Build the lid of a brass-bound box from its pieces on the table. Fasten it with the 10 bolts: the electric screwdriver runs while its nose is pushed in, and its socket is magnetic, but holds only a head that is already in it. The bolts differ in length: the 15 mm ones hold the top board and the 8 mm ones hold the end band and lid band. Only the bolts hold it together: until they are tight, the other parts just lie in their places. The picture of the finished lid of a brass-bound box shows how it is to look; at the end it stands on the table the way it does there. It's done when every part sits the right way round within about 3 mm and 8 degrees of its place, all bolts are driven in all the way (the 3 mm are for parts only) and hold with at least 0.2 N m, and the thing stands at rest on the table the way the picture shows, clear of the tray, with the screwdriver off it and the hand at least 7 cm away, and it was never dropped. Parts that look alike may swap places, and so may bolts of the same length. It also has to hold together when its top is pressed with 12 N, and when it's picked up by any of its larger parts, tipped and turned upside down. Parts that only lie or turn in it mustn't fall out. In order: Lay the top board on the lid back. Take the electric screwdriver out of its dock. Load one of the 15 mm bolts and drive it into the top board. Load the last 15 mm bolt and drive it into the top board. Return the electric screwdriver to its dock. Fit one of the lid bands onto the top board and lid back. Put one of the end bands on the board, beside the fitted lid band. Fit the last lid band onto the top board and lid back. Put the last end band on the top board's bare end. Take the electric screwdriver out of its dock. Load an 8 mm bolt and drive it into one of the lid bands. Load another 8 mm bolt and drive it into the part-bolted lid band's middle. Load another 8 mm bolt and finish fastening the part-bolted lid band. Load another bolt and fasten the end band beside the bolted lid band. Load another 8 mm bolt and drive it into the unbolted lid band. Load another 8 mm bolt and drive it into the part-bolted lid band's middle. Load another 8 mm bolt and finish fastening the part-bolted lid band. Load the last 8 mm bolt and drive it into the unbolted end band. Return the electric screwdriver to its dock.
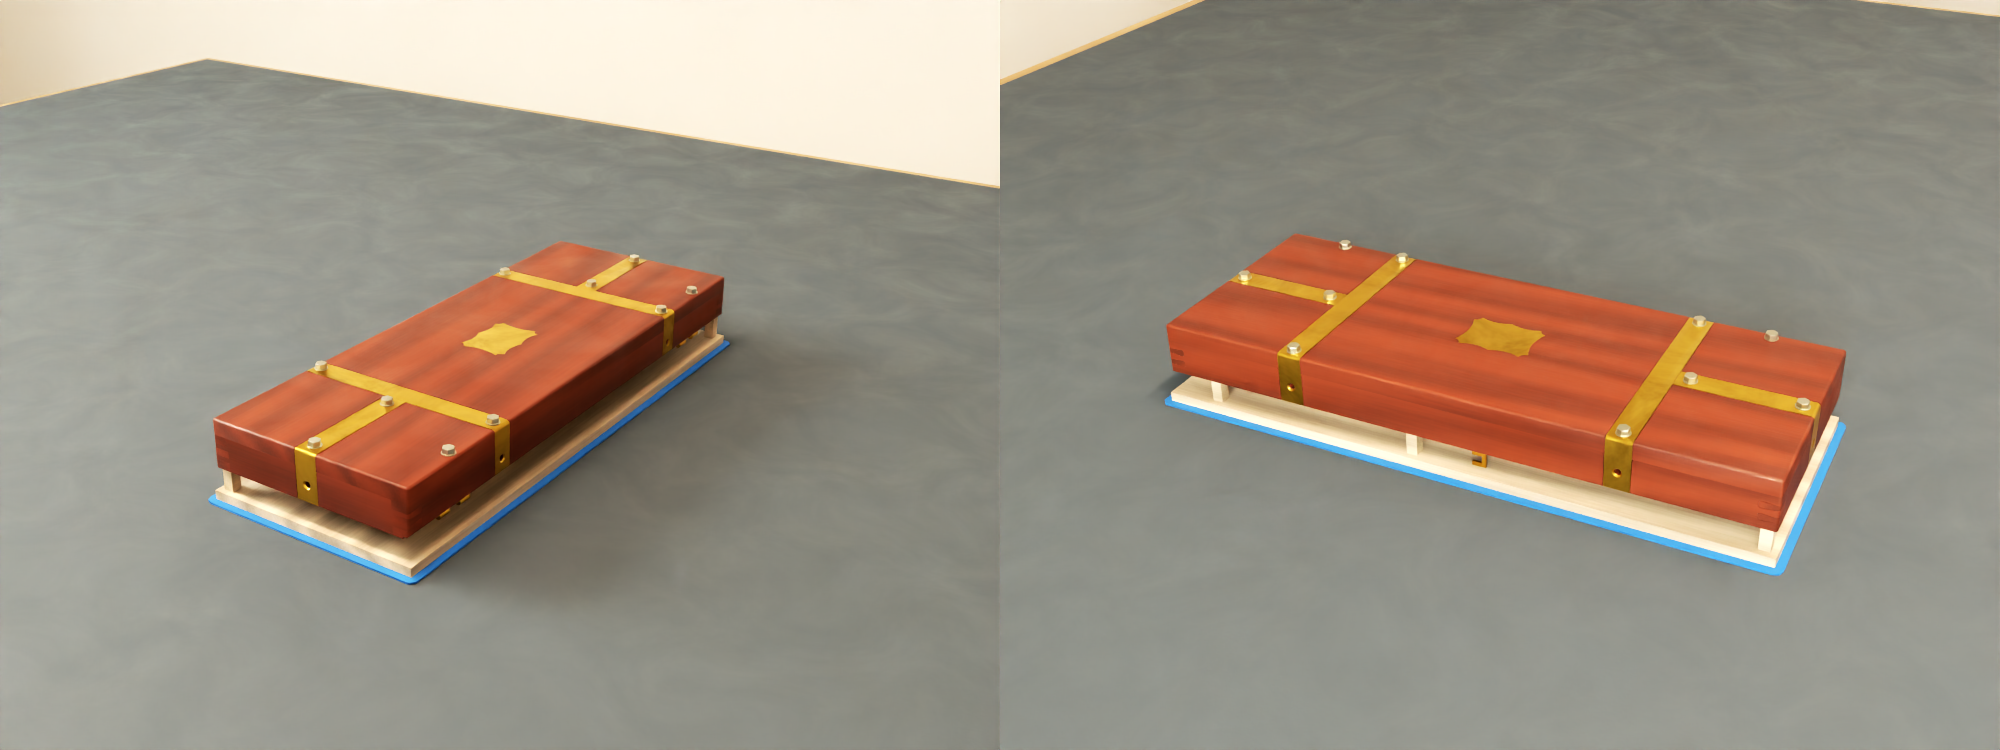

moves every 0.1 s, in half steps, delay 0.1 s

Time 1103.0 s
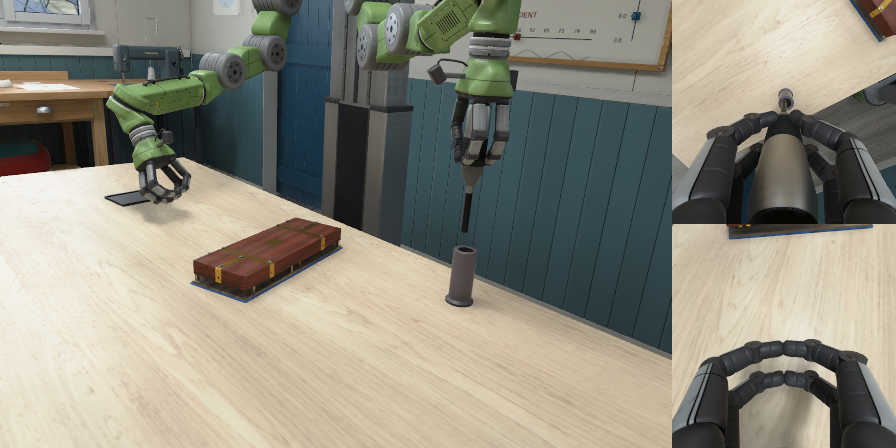C519 R413588552548581466442500418000t518494630i518505630m482506630r482493630e427522635 L560540463499600500483500599010t521512645i518486645m482489644r482512644e540492536

L502510507
hold
hold
hold
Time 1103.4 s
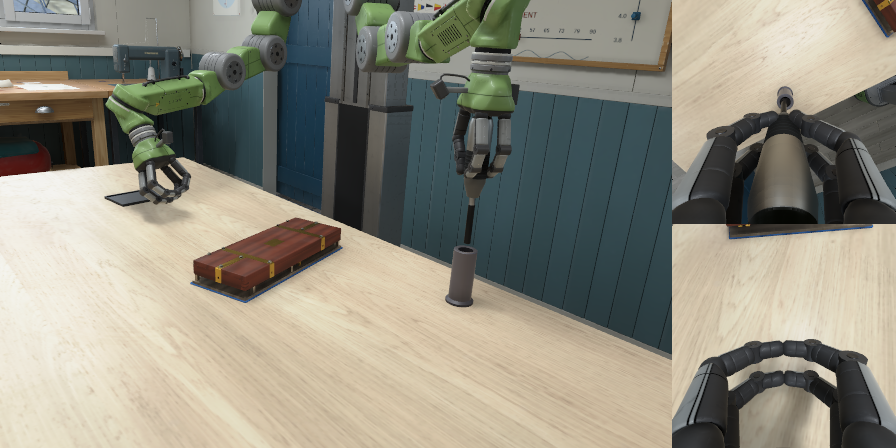C519 R413589552548581466442500418000t518494630i518505630m482506630r482493630e427522634 L561544463500600499482501598010t521512645i518486645m482489644r482512644e541495537

hold
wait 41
L499496504
L500500506502500501500
L500508506
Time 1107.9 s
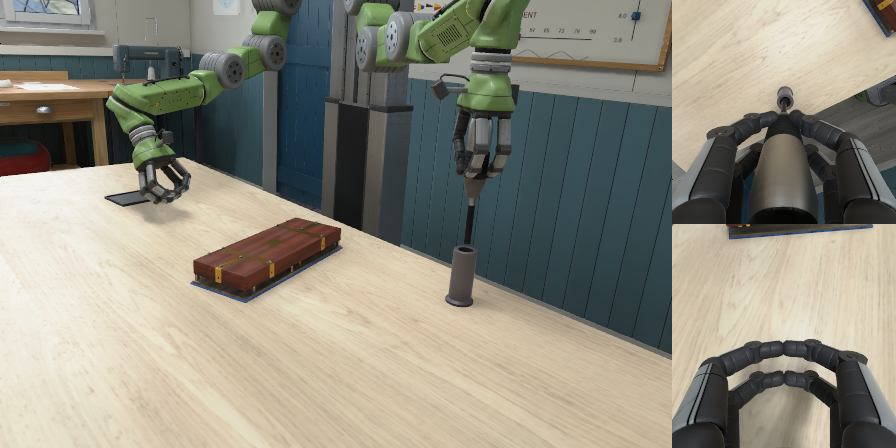C519 R413589552548581466442500418000t518494630i518505630m482506630r482493630e427522634 L561545463500600499482501598010t521512645i518486645m482489644r482512644e541495537

L500520506
L500530506
L500536506
L499538504500500500500
